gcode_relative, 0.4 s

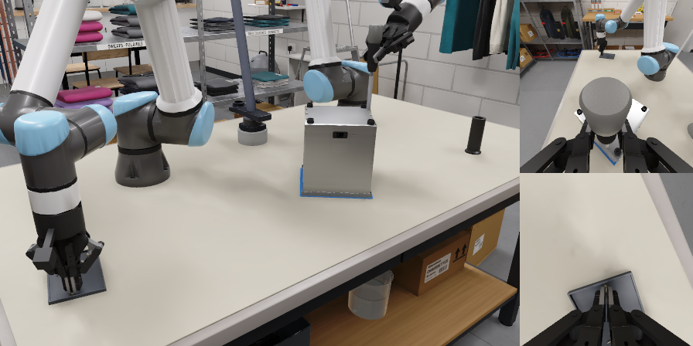R 476 -730 29, -1 1 -100, -54 -84 0, 2. L 429 75 338, 1 -82 -57, -100 0 -1, 29. Camera 1220 -866 521, -74 54 -39, 59 81 0

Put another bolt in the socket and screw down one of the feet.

T1 G91 G1 X0.0 Y0.1 Z1.9 A0.0 B0.0 C0.0 S0.0
T2 G91 G1 X1.9 Y-2.9 Z-0.7 A0.0 B0.0 C0.0 S18.8
